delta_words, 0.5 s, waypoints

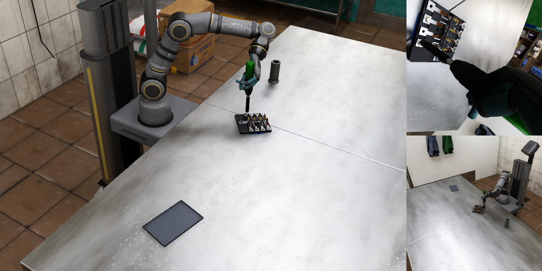R 137 796 1342, -81 50 -30, 48 29 -83, 0, tips 15 51 98, 19 56 103, 4 32 99. Base. Camera 949, 1 61 79, 100 -1 0

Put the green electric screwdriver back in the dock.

R up 8 tipaway 0 open 1t501518487i499493498m500496497 B500499500
